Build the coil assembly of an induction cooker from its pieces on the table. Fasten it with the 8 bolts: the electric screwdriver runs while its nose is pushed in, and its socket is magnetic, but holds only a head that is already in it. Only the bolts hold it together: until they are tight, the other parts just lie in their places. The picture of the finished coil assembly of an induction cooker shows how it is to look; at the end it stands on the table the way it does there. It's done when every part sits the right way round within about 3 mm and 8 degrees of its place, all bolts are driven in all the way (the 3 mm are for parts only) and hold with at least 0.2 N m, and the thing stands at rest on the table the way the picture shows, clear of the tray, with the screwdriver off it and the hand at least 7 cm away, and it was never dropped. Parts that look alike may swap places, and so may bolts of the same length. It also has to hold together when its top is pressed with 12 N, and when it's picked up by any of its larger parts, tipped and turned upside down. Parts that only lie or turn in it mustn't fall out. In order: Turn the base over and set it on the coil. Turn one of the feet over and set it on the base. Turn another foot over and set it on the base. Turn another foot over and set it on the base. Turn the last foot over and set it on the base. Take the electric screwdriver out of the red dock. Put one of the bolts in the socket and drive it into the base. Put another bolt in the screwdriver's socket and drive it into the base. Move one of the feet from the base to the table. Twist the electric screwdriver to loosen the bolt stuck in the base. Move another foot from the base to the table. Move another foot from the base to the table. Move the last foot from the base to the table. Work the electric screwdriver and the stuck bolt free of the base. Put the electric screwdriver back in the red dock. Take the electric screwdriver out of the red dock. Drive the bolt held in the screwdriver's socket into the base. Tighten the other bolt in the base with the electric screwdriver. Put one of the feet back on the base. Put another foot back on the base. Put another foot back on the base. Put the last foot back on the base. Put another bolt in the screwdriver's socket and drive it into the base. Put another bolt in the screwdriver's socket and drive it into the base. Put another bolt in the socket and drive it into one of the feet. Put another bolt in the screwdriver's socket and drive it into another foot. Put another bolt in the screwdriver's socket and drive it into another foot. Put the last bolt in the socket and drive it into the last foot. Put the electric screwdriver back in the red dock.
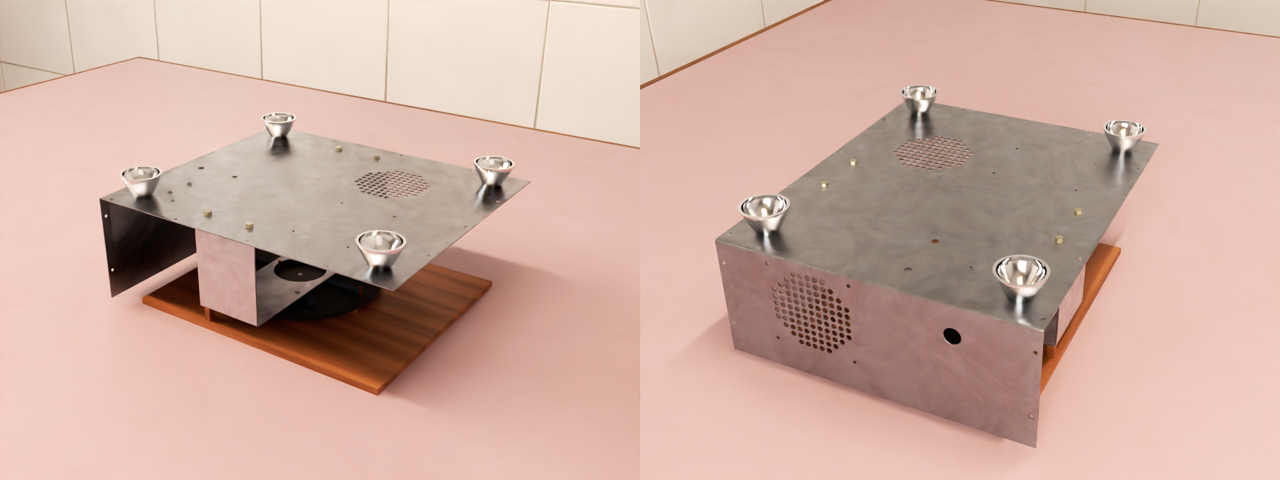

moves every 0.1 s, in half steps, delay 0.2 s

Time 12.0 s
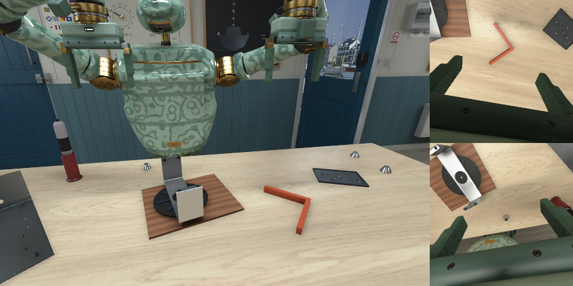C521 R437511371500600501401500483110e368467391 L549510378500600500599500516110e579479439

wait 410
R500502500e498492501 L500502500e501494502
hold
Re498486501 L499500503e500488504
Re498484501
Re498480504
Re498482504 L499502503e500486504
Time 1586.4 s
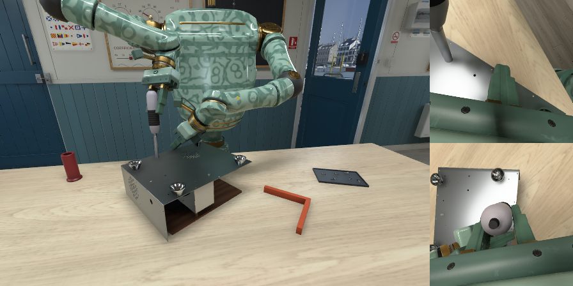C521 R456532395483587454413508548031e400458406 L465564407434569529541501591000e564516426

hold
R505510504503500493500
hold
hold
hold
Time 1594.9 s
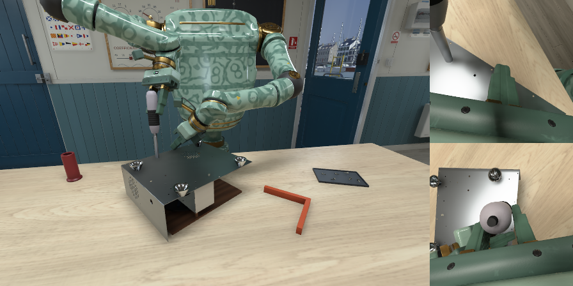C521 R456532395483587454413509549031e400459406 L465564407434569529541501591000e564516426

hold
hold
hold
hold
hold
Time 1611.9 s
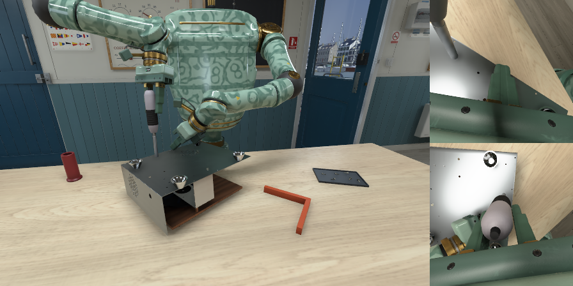C521 R456532395493597477413505549031e390461412 L465564407434569530542501591000e563516426

hold
hold
hold
hold
hold
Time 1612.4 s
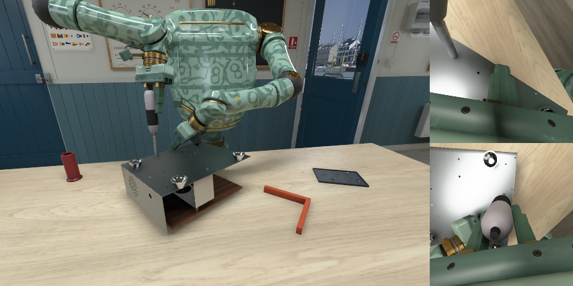C521 R456532395493597477413505549031e390461412 L465564407434569530542501591000e563516426

hold
hold
hold
hold
hold
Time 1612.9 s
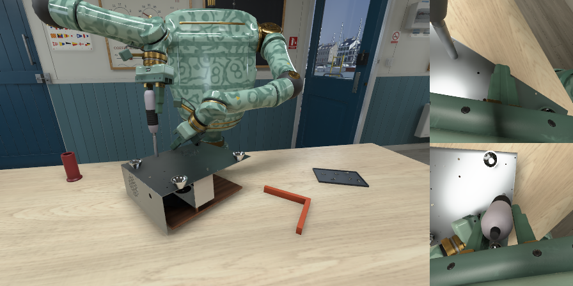C521 R456532395493597477413505549031e390461412 L465564407434569530542501591000e563516426

hold
hold
hold
hold
hold
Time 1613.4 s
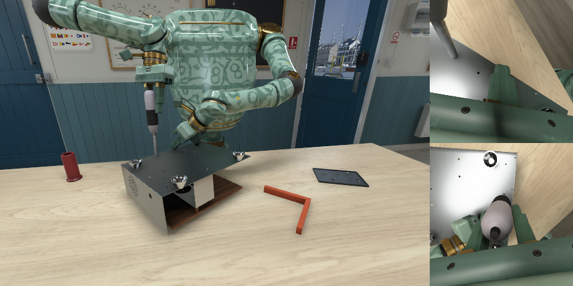C521 R456532395493597477413505549031e390461412 L465564407434569530542501591000e563516426

hold
hold
hold
hold
hold
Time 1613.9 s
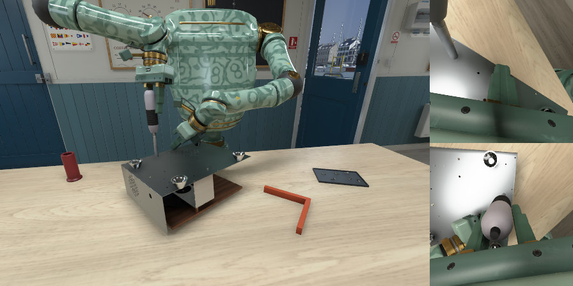C521 R456532395493597477413506549031e390461412 L465564407434569530542501591000e563516426

hold
hold
hold
hold
hold
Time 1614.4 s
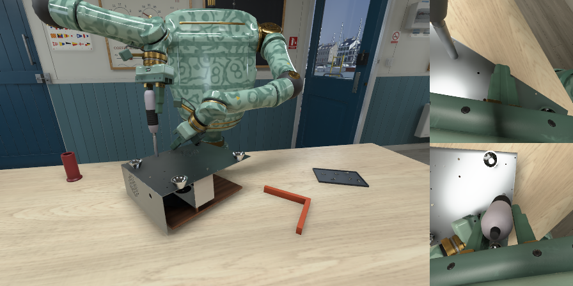C521 R456532395493597477413506549031e390461412 L465564407434569530542501591000e563516426

hold
hold
hold
hold
hold
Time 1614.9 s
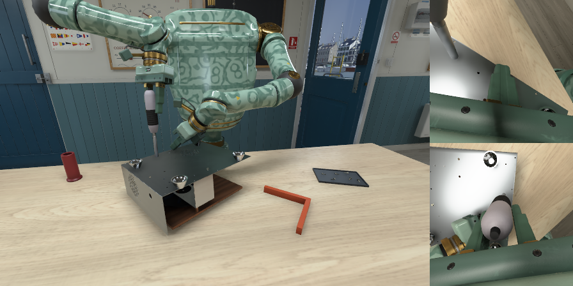C521 R456532396493597477413506549031e390461412 L465564407434569530542501591000e563516426

hold
hold
hold
hold
hold
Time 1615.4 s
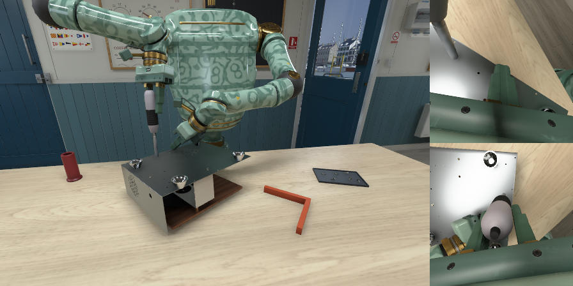C521 R456532396493597477413506549031e390461412 L465564407434569530542501591000e563516426

hold
hold
hold
hold
hold
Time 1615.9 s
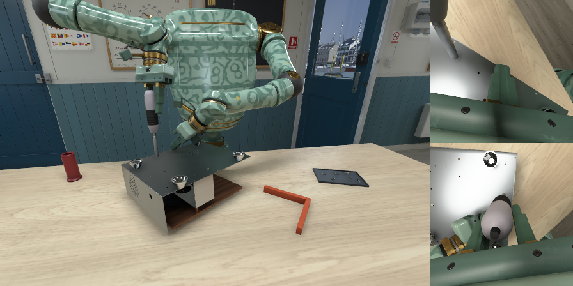C521 R456532396493597477413506549031e390461412 L465564407434569530542501591000e563516426

hold
hold
hold
hold
hold
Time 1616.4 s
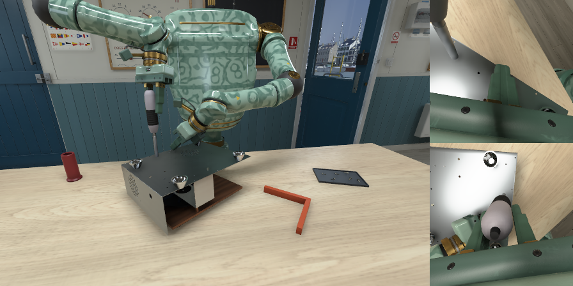C521 R456532396493597477413506549031e390461412 L465564407434569530542501591000e563516426

hold
hold
hold
hold
hold
hold
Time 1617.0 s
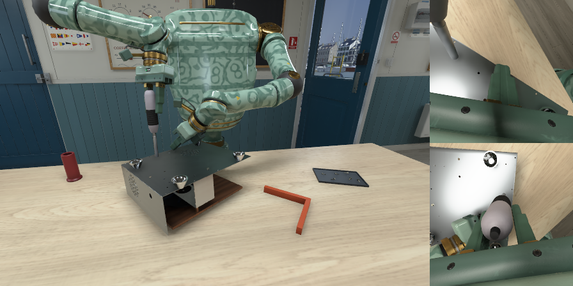C521 R456532396493597477413506549031e390461412 L465564407434569530542501591000e563516426

R509506499
R511506498497498490500
hold
R510504497497498490500
R510504497498498492500
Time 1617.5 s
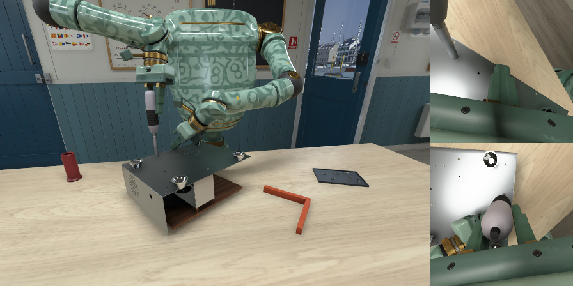C521 R456532395492597477413505549031e390461412 L465564407434569530542501591000e564516426

R511504496
R511504496
R511504496497498490500
R511506496497498490500
R511506496497500490500
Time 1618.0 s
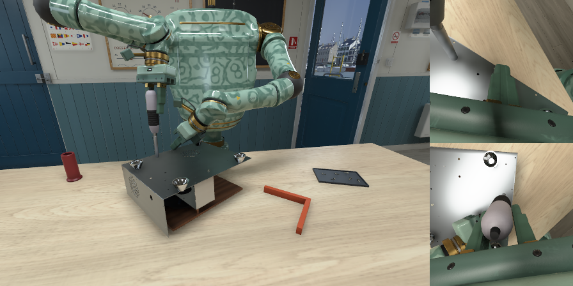C521 R457532394491597479413503549031e392461410 L465564407434569530541501591000e564516426

R511504496497500490500
R510504497497498490500
R510506497
R510506497497498490500
R510504497
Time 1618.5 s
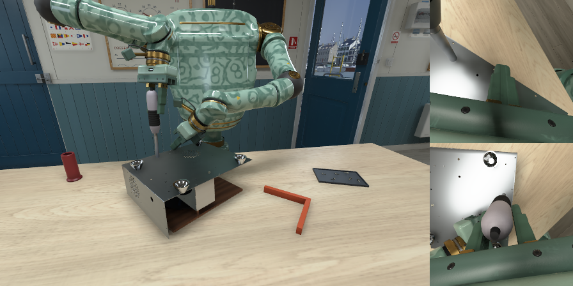C521 R458532393490598481413501550031e394460409 L465564407434569529541501591000e564516426

R510504497497498490500
hold
R510506497497500490500
hold
hold
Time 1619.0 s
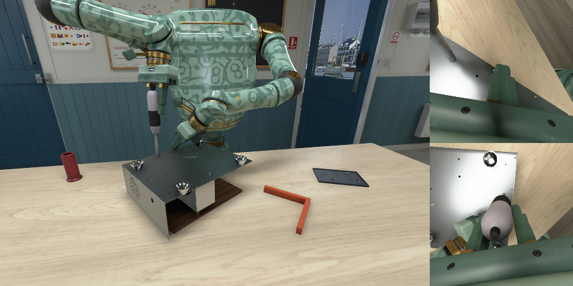C521 R458532393489598482413500550031e395460408 L465564407434569529541501591000e564516426

hold
hold
hold
hold
hold
hold
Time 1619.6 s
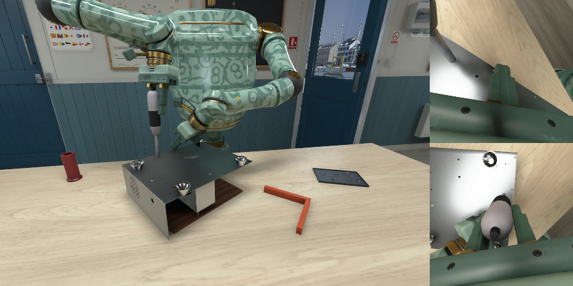C521 R459532393489598482413499550031e395460408 L465564407434569529541501591000e564516426

hold
hold
hold
R506504499497498490500
R506502499 L505524501
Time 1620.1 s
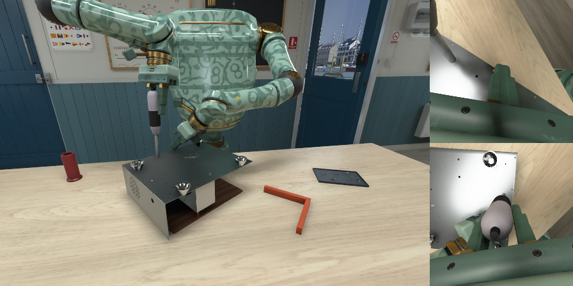C521 R459532393489598482413499550031e395460408 L465564407434569529541501591000e564516426

R506502499
R503500498498498492500 L504522502
R503500498 L505522504
R504500500498500492500 L505520504
R504500500
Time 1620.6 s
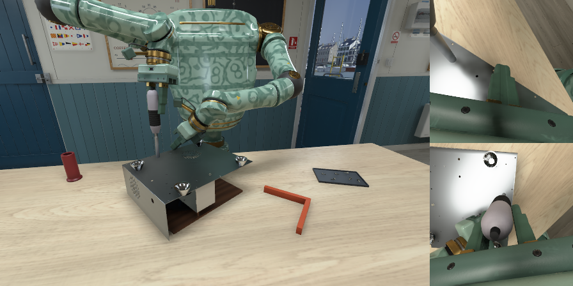C521 R458531392489598483413499549031e395460409 L465564407434569529541501591000e564516426

hold
hold
hold
hold
hold
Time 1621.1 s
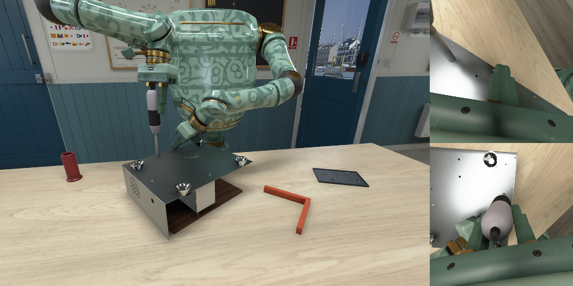C521 R458531392489598483413499549031e395460409 L465564407434570529542501591000e564516426

hold
hold
hold
hold
R503500498
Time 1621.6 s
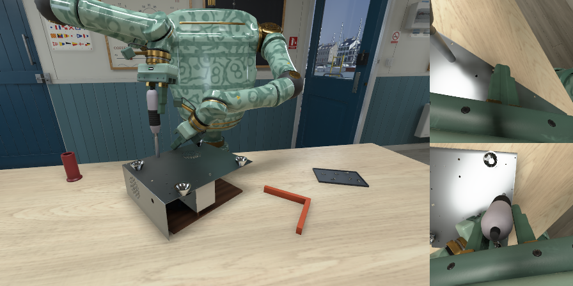C521 R458531392489598483413499549031e395460409 L465564407434570529542501591000e564516426

R503500498499500494500
R503502498
R503502498499498494500
R502502499500498496500
R502500499500500496500
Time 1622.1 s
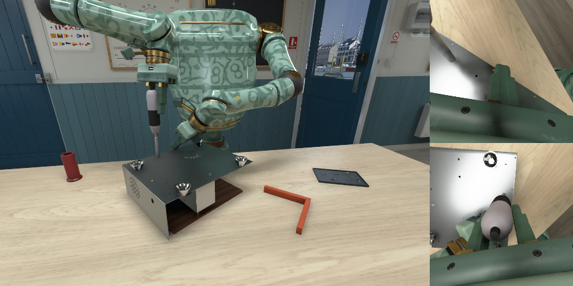C521 R458531392489598484413499549031e395460409 L465564407434570529542501591000e564516426

hold
R502500499
hold
hold
hold
